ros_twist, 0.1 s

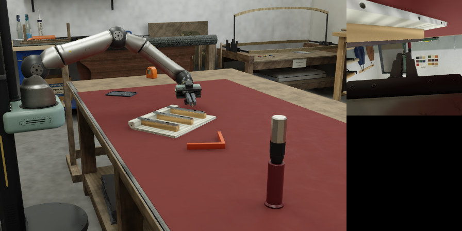R 654 -279 68, -20 -93 -30, 98 -21 -1, 6. Base. Camera -31 -1828 496, 34 90 -28, 93 -36 -2

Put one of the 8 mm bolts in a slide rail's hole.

twist: {linear: {x: 0.007, y: -0.039, z: -0.028}, angular: {x: -0.07, y: 0.04, z: 0.01}}
gripper: {position: 0.000}
cmd_vel: {linear: {x: 0.000, y: 0.000}, angular: {z: 0.00}}
